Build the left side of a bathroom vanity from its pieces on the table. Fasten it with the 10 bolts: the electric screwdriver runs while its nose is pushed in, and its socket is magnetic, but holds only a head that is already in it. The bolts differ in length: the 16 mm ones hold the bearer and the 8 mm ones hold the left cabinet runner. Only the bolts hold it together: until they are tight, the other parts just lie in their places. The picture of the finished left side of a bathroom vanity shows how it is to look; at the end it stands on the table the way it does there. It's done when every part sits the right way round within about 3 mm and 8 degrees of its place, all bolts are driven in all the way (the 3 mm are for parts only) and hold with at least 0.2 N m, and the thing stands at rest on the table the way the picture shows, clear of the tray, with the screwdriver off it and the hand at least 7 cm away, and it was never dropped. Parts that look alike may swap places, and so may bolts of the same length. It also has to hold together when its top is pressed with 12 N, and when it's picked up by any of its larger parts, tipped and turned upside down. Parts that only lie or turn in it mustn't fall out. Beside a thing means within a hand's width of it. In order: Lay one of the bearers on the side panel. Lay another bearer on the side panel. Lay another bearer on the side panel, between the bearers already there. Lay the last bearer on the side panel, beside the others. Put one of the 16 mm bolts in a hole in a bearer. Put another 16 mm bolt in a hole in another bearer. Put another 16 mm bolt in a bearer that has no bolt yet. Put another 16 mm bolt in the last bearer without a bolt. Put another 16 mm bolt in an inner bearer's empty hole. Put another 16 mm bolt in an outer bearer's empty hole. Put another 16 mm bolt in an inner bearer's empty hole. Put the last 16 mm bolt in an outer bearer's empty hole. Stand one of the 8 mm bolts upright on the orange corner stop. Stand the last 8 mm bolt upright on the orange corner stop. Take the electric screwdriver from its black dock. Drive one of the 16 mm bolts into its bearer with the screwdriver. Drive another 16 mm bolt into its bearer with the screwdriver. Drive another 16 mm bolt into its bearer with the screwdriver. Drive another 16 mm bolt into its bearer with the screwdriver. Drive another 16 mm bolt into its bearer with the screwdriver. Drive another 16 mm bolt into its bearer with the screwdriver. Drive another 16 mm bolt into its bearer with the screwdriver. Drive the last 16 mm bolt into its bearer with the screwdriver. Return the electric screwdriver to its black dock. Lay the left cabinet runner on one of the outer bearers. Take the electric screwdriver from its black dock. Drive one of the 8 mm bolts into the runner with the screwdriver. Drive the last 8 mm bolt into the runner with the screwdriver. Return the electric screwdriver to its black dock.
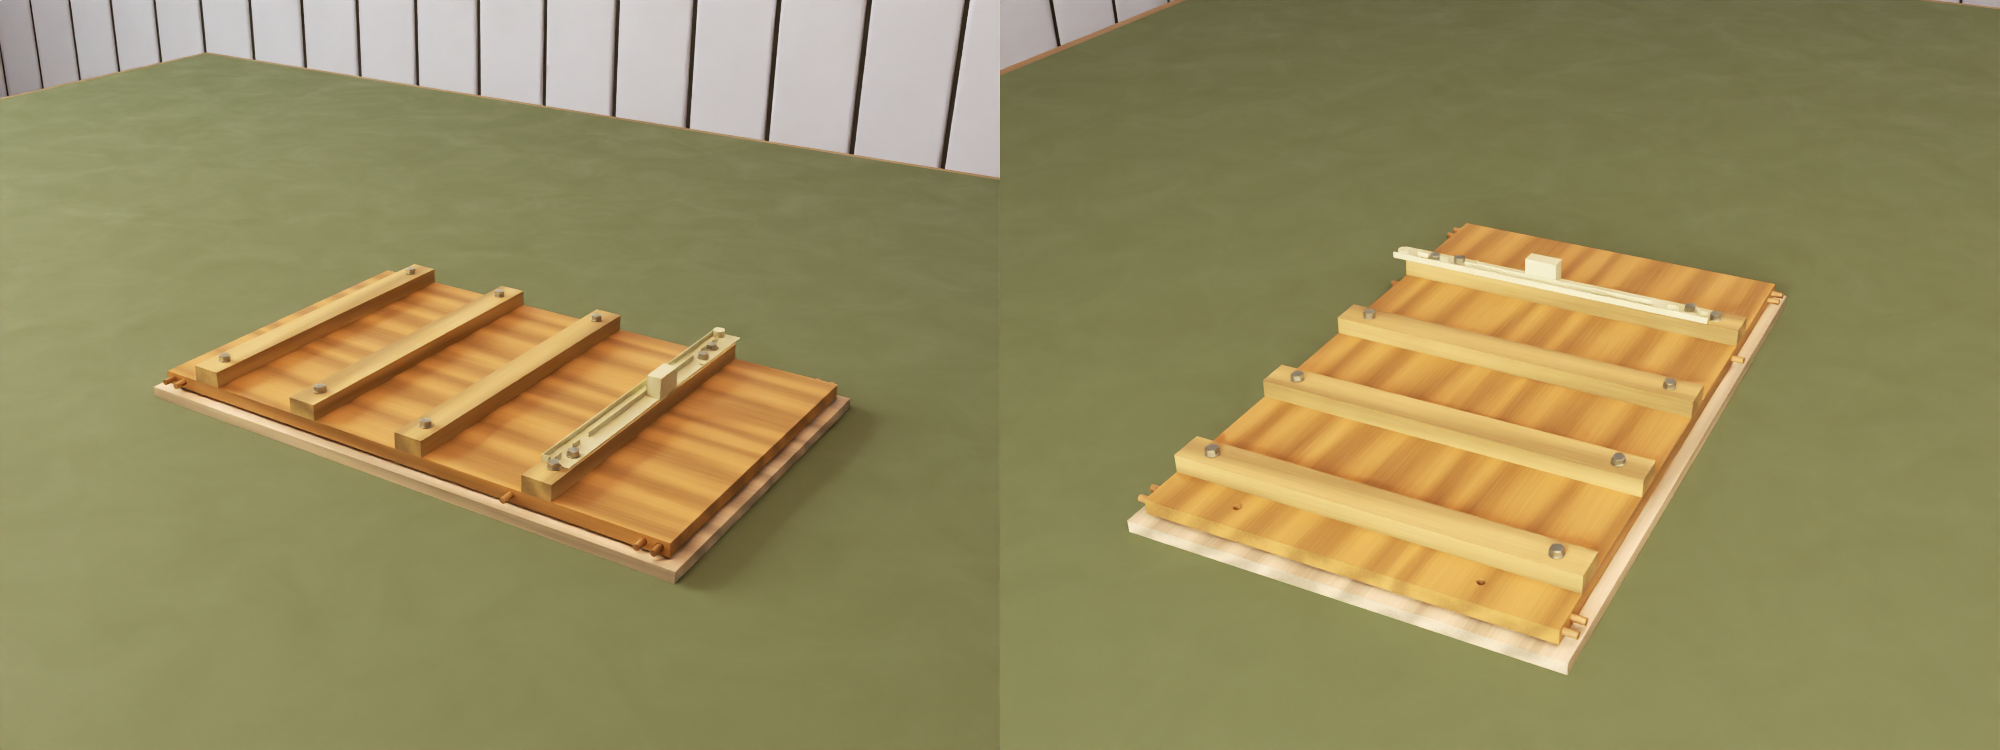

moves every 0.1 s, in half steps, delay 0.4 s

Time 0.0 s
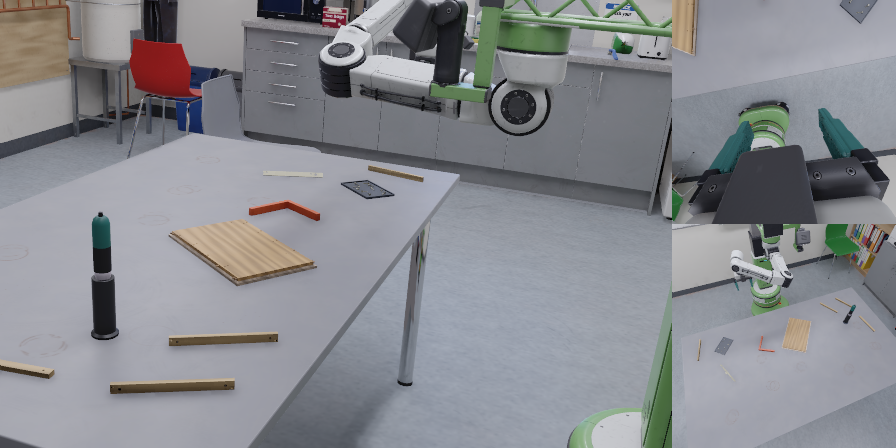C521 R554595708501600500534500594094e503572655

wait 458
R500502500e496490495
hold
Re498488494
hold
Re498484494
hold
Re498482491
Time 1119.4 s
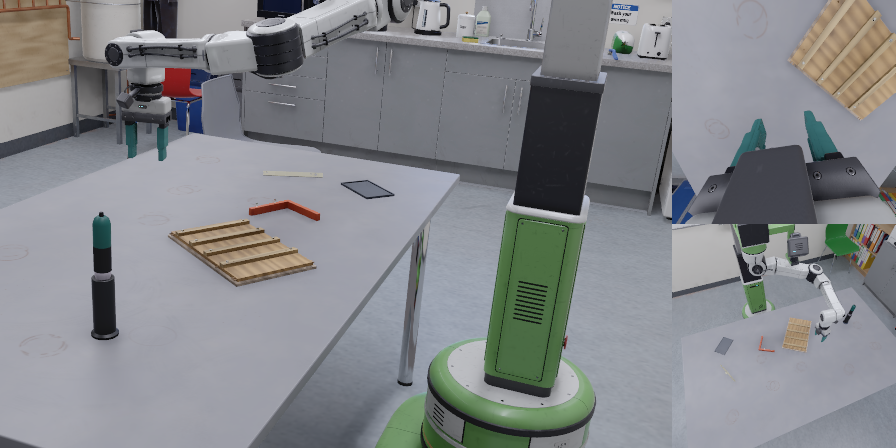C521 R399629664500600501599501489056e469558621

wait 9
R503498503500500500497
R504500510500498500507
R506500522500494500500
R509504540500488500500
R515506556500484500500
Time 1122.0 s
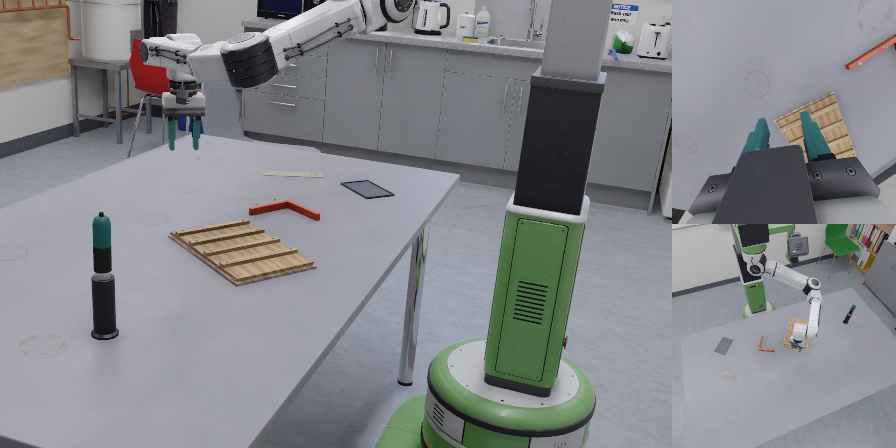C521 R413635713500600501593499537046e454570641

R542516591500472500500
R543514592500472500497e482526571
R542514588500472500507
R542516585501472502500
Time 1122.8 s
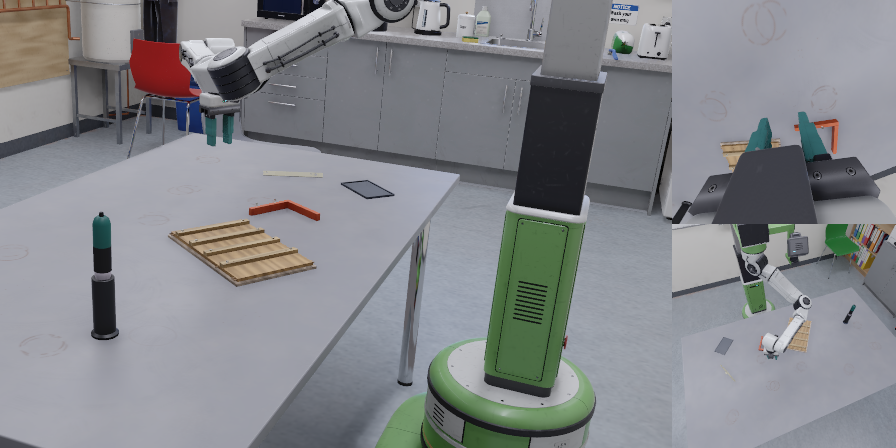C521 R430641752500600500569500572040e446582671

R557524583500472500506e510524579
R561524582501472502497
R567524583501472502500
R568522581500472500500e524518580
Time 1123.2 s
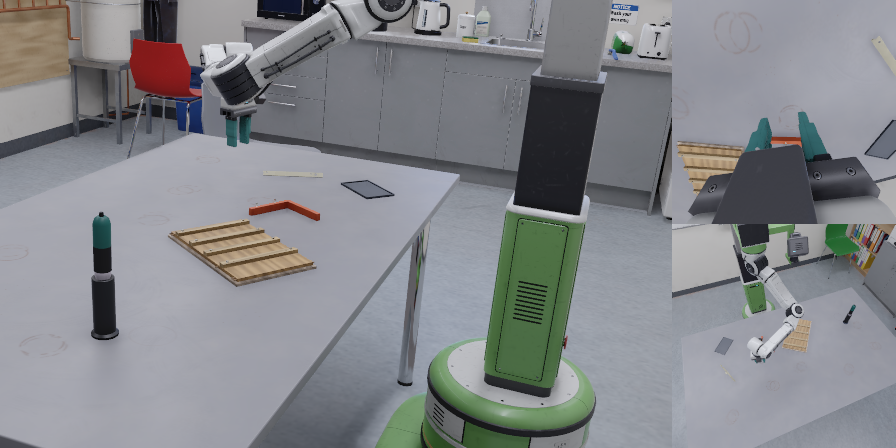C521 R442646773501600500550499587036e446587688

R567526577500474500507
R563530572503474500504
R562530571503472500500
R560526569500472500500e533508572
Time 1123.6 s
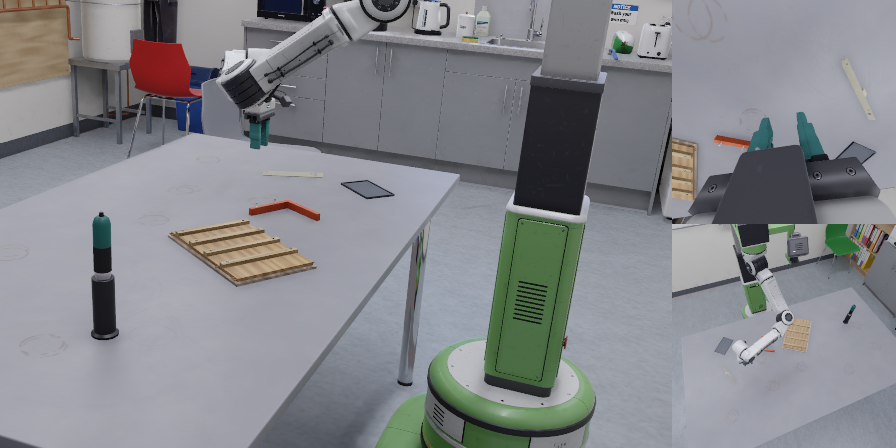C521 R456651791501600500531500595034e450592706

R563526570500474500500
R565528571501474502500
R562534565501476502500
R553538555502480499500
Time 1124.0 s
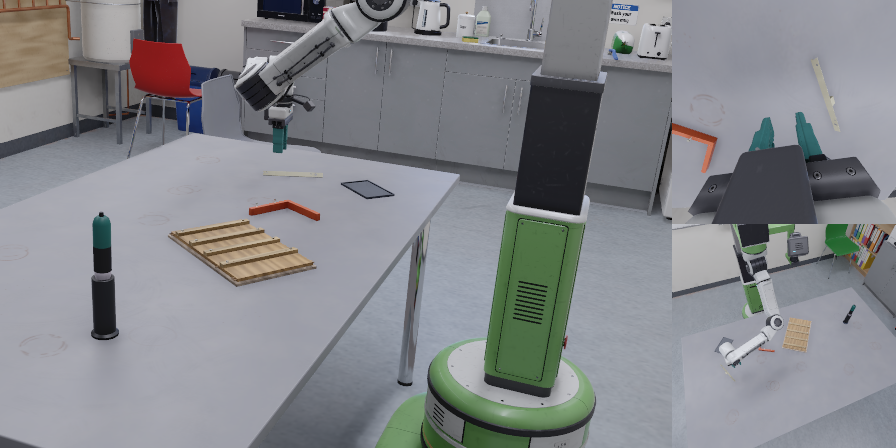C521 R468657804501600500513500599033e458595722

R536546538502486499500e534502542
R521550524501492502500
R510544512501496502500
R505534506
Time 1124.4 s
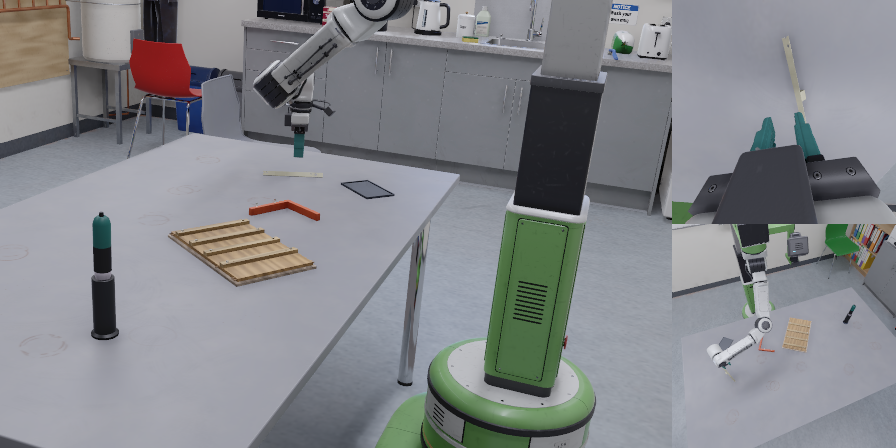C521 R482666819501600500494500600030e467596736

R503522503
R501512502
hold
hold
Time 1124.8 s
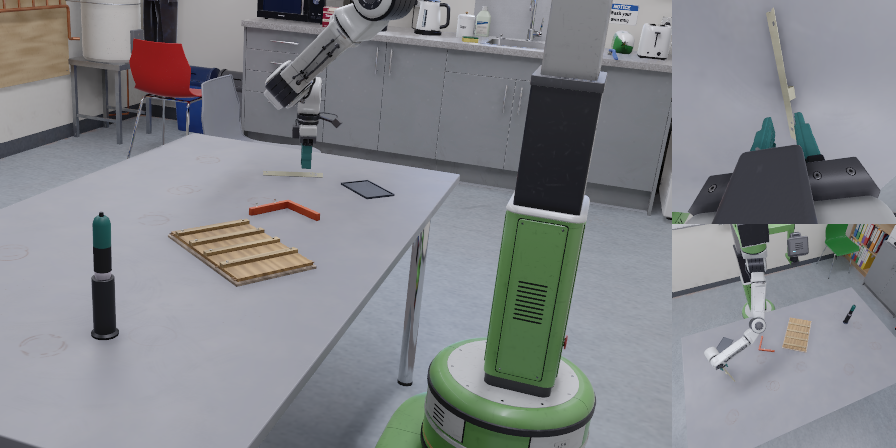C521 R484674821501600500491500600030e472597741

hold
hold
hold
hold
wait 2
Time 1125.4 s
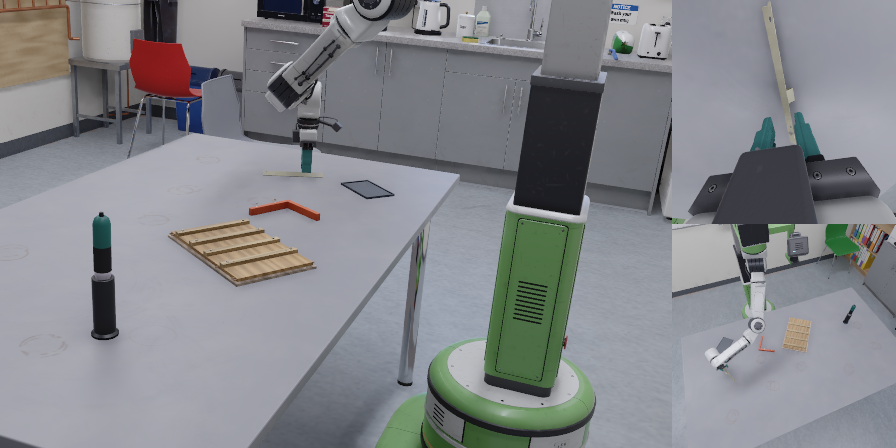C521 R484676822501600500492500600030e473597741

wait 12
R499502498
R497508500
R499514498
R500516494
R501512492
R499504487
R501500486
R502498485
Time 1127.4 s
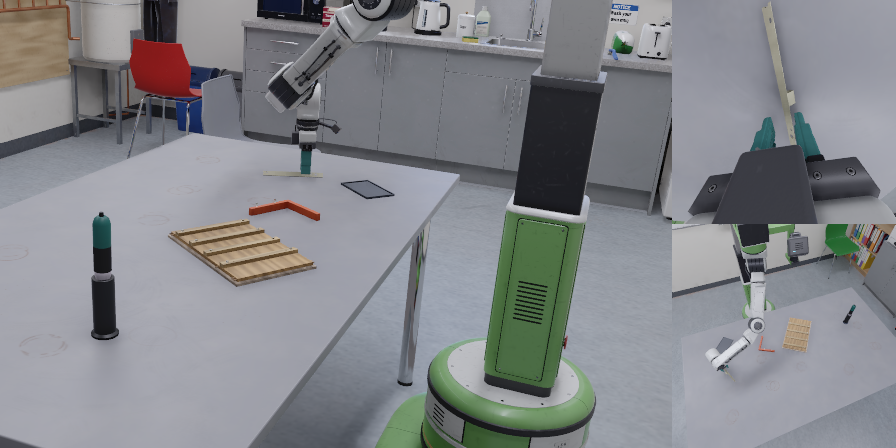C521 R484678821501600500492500600030e474598741

R502498487
R502498487
R501500489
R501500492
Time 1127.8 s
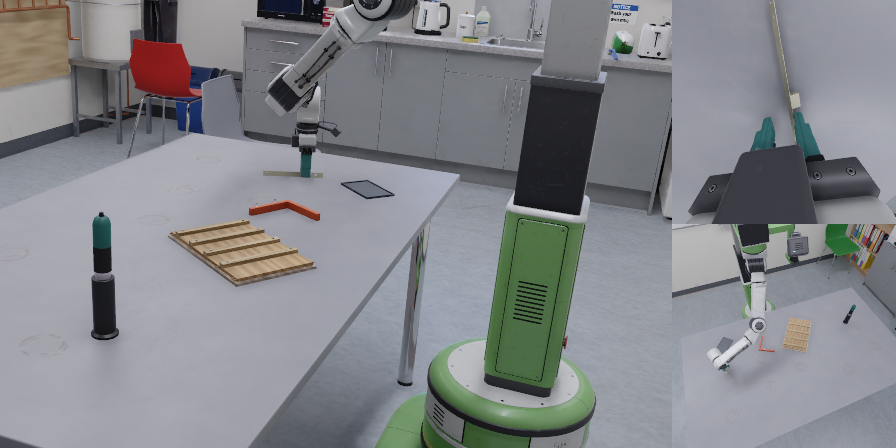C521 R484679819501600501492500600030e473600738

hold
hold
R500500503
R499500508
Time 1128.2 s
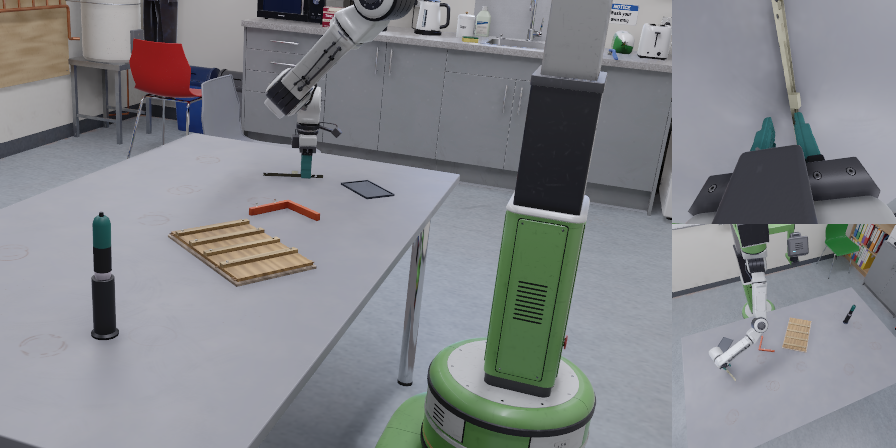C521 R484679816501600501492500600030e472601736

R499498511
R501498513
R499498511
R498498510
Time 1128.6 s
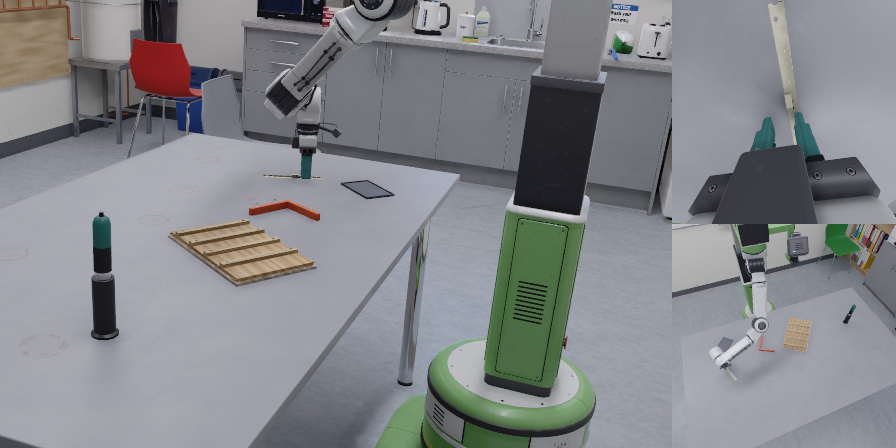C521 R484679816501600500492500600030e473600736

hold
hold
hold
hold
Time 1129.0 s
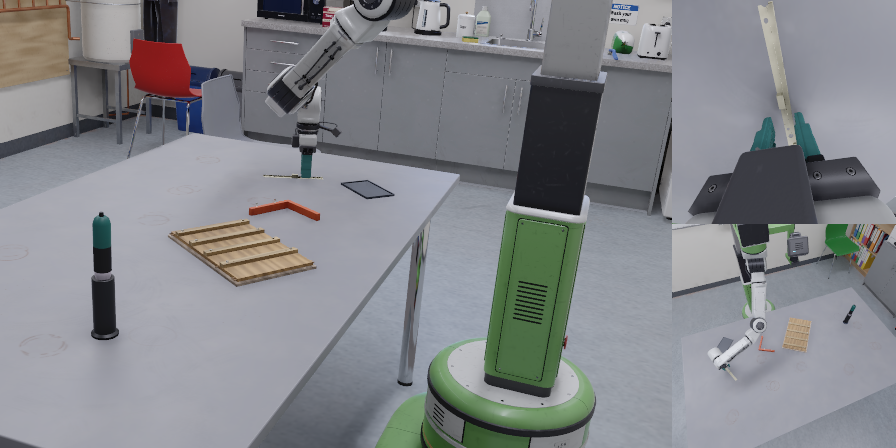C521 R484679819501600500492500600030e473599739

hold
hold
R500500500
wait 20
R497500500
R492500497
R483500496
R475502495
R473502497
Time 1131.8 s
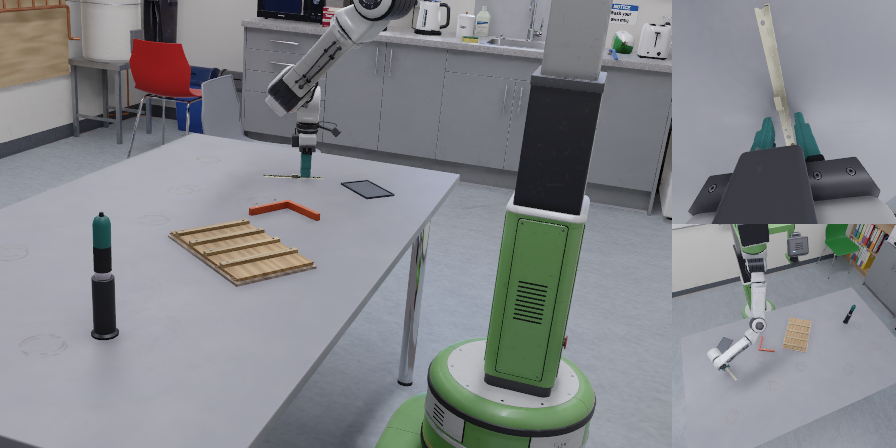C521 R484679819501600500492500600030e473599739

R476502497e490492501
R483502499
R487502498
R493500498
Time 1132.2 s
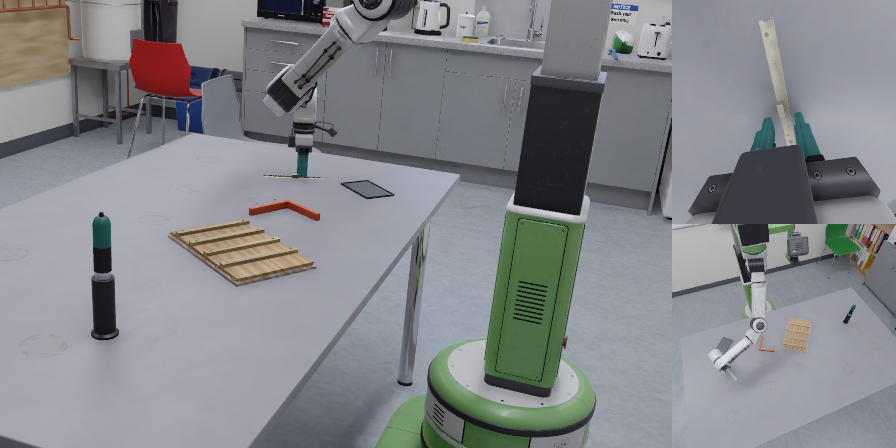C521 R480679819501600500492500600030e472599738

hold
hold
R500498500500500500494
hold
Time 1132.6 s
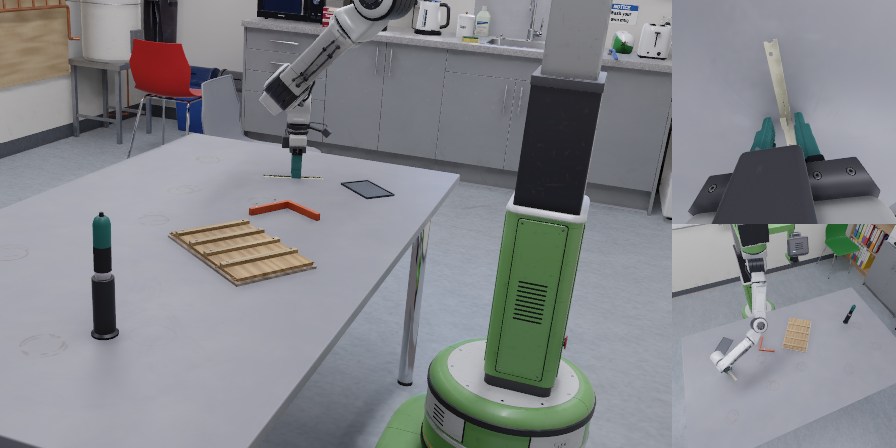C521 R477680818501600500492500600030e471598738

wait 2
R500500500500500500494
R500500500500500500494
R502500499500500500494
R502500499500500500494
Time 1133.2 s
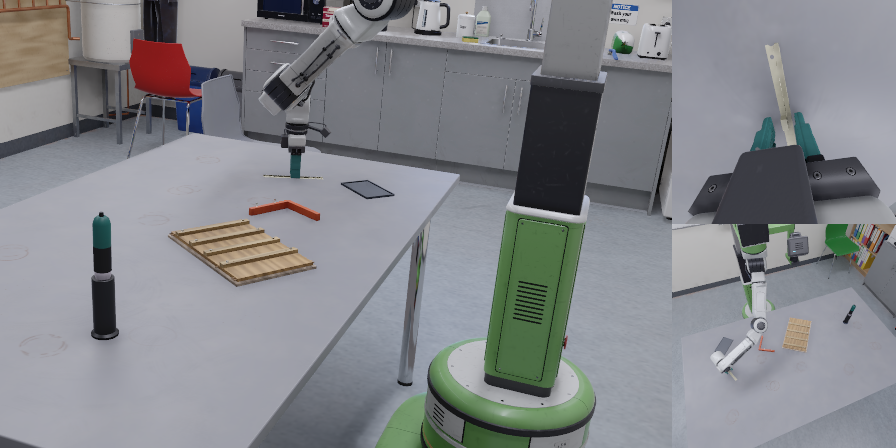C521 R476679818501600500492500600024e471598738

R500500500498500501494
R500500500500500500496
R500498500500500500497
hold
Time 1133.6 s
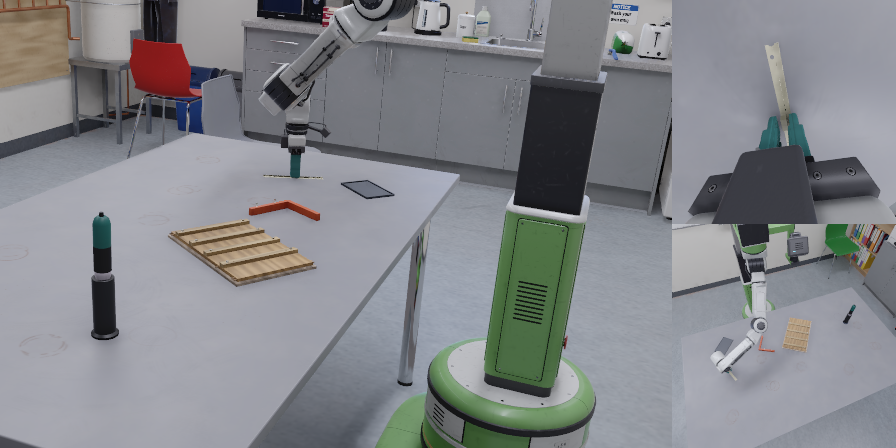C521 R476679818501600500492500600012e471598738

hold
R500500500500500500497
hold
hold
